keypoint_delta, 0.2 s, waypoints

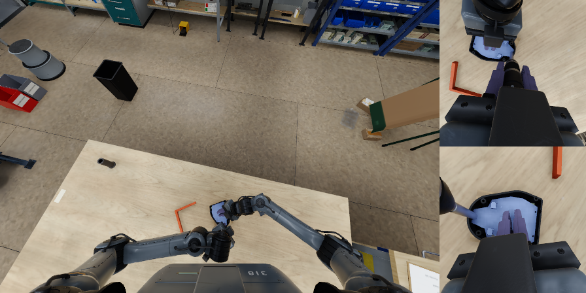R 4 919 -49, -60 78 -17, -56 -26 79, 8. L 27 789 -116, 13 99 10, 57 1 -82, 32. Base. Head 0 69. Camera 970, 0 93 36, 100 0 0

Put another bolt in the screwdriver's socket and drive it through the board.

R499503498502500497497498504 L500502499485499526521499474 B500500500
